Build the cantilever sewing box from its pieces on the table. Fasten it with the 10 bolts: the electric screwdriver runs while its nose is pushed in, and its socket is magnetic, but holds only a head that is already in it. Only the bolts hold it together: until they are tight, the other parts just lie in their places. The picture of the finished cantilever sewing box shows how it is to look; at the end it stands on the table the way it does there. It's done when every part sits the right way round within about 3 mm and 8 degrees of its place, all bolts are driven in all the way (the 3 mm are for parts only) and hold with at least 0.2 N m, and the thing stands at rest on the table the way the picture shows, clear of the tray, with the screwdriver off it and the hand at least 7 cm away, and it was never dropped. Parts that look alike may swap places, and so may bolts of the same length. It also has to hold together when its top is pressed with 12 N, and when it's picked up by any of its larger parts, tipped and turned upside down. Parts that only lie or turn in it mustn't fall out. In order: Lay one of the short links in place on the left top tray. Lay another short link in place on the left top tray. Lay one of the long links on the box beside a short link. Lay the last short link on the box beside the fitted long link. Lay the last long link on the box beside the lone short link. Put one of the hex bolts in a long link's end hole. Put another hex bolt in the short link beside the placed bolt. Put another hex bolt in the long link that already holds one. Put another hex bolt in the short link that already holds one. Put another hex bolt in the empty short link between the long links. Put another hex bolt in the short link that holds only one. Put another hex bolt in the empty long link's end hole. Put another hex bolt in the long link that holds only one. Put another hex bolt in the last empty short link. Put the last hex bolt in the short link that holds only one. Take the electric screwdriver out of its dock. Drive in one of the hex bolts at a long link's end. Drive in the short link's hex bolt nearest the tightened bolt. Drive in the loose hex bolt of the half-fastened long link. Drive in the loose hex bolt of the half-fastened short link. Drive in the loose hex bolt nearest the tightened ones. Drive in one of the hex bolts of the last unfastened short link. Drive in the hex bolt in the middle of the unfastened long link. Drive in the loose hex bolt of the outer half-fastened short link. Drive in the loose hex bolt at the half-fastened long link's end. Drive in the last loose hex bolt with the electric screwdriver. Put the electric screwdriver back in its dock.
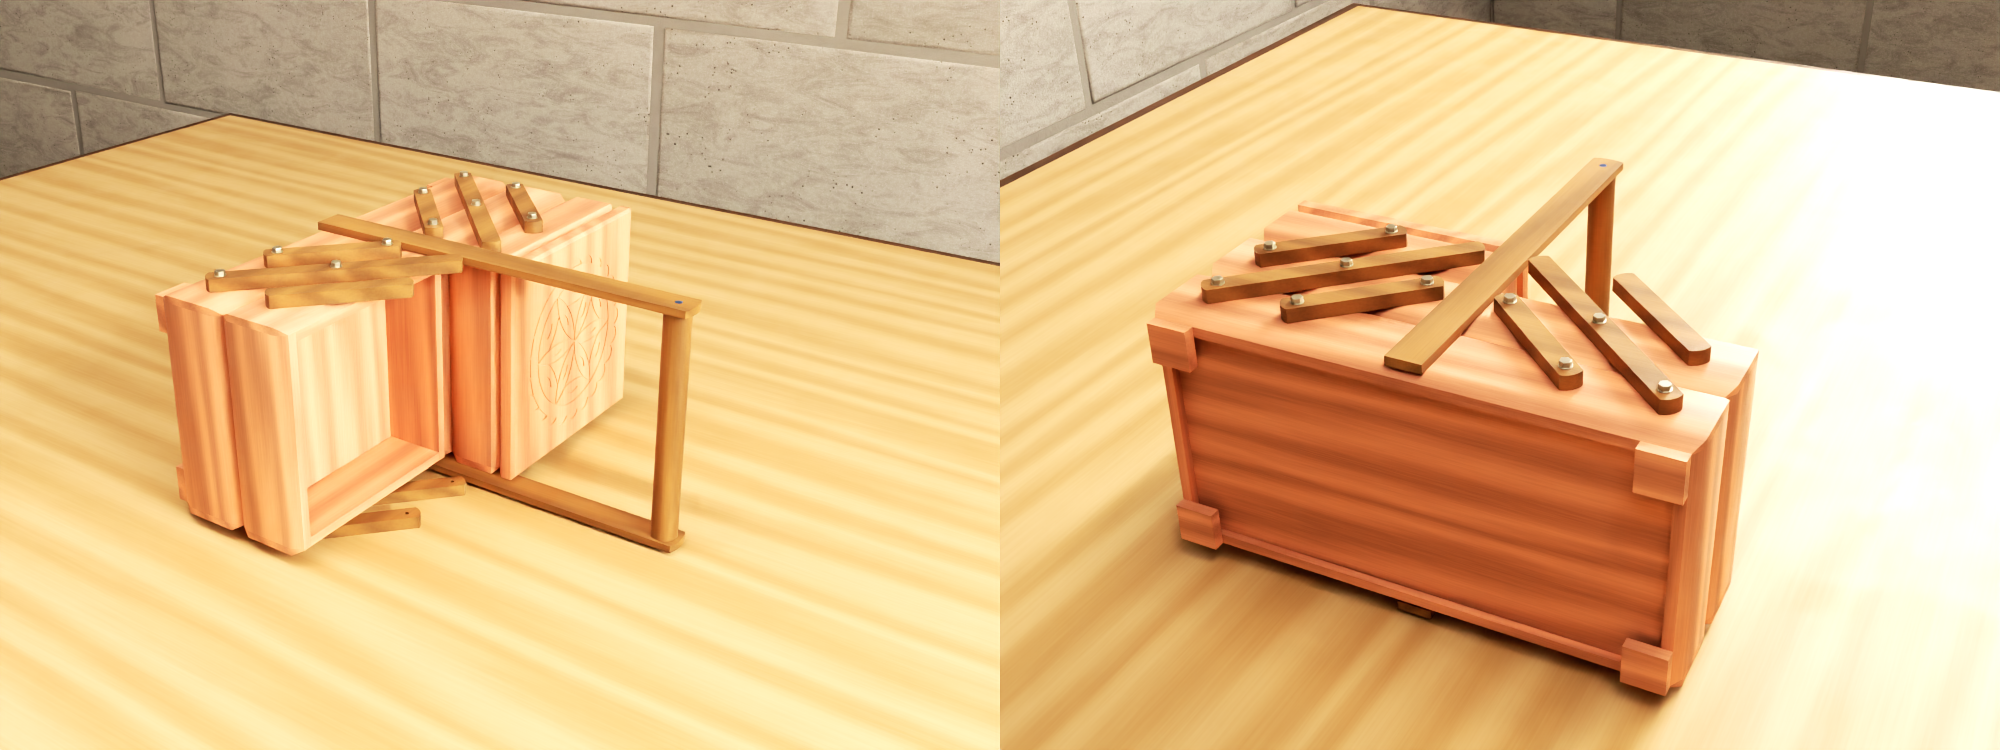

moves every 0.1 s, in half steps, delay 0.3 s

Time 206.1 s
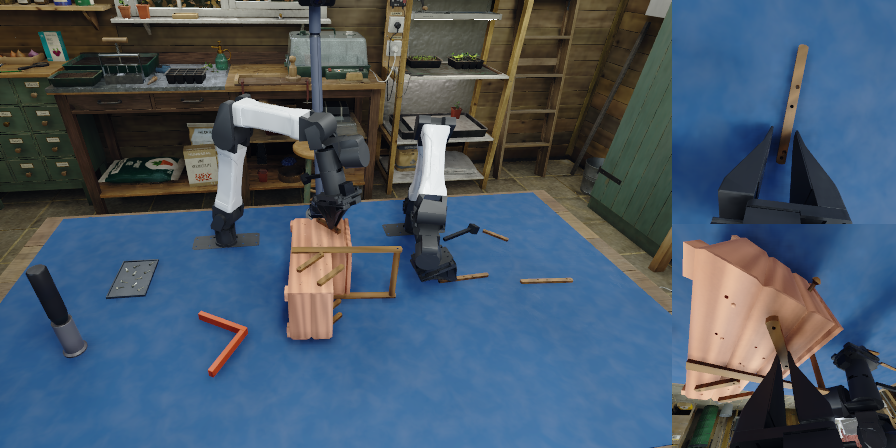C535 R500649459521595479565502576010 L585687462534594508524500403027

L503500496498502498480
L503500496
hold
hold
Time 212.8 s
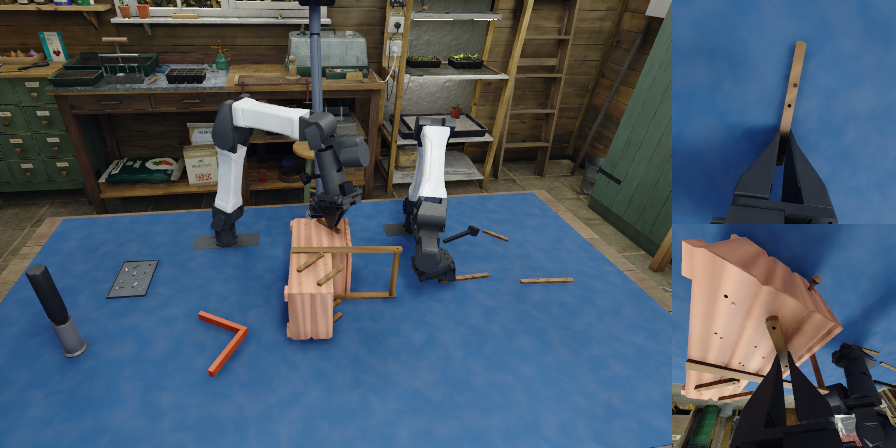C535 R500649459521595479565502576010 L586688461535594507523498403010

R505504497
R505504497
hold
hold
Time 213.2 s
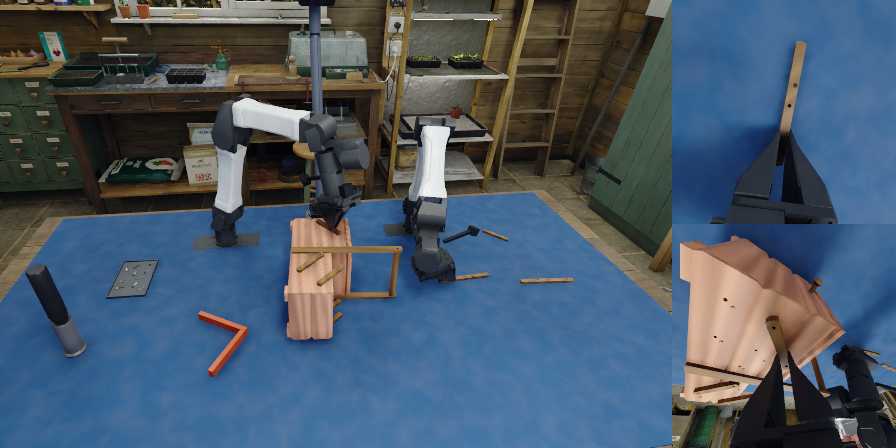C535 R500650459521596479565502576010 L586688461535594507523498403010

hold
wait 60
R503500496498502500510
L502488498
L500470498
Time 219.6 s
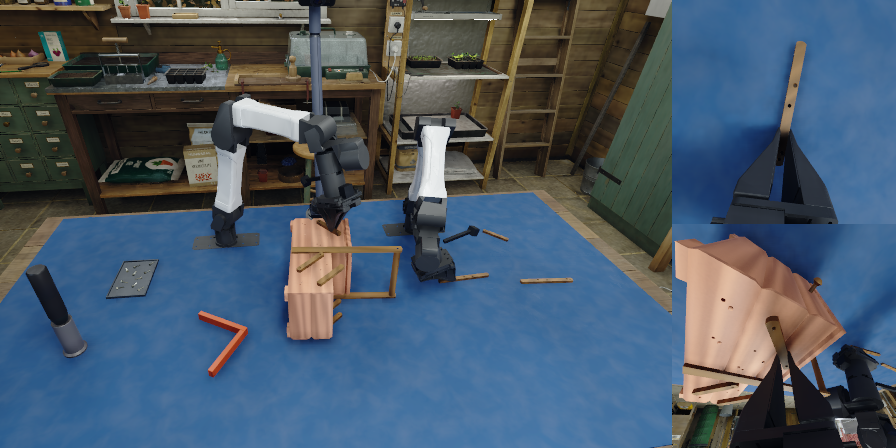C535 R500651459522595479565502576010 L586688461535594507523498403010

R500498498 L495446495497502504500
R500494498 L489426494493502507500
R500486498 L473408490483504517500
R498476500 L459396481471508528500
